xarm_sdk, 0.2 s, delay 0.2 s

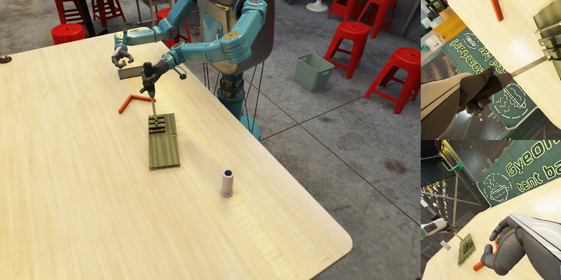R 571 -80 129, -33 92 -20, 94 33 -4, 4, tips 18 33 106, 18 60 108, 6 44 74. L 604 296 227, 58 80 -14, -80 59 11, 0, tips 67 -96 78, 21 -31 71, 5 -29 60. Base. Camera 839 1181 833, -36 -61 -71, -87 50 1
right.set_servo_cartesian([571.3, -79.5, 129.4, -169.4, -78.5, 99.1])
right.set_gripper_position(34)
right.move_thumb(18.0, 33.3, 106.2)
right.move_index(18.2, 60.4, 107.7)
right.move_middle(6.2, 43.9, 73.9)
left.set_servo_cartesian([604.3, 295.9, 226.6, 141.4, 79.9, -164.7])
left.set_gripper_position(0)
left.move_thumb(66.7, -95.7, 78.2)
left.move_index(21.3, -31.3, 71.4)
left.move_middle(5.2, -29.3, 59.6)
base.move(0.0, 0.0, 0.0)

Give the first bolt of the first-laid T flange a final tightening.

right.set_servo_cartesian([570.8, -79.4, 129.2, -169.2, -78.6, 99.0])
right.move_thumb(18.1, 33.1, 106.2)
right.move_index(18.3, 59.7, 107.6)
right.move_middle(6.2, 44.1, 73.3)
left.set_servo_cartesian([640.4, 333.6, 208.3, 175.3, 67.8, -132.1])
left.move_thumb(64.7, -95.6, 79.9)
left.move_index(21.1, -31.4, 64.8)
left.move_middle(5.3, -34.9, 57.4)
base.move(0.1, 0.0, 0.0)
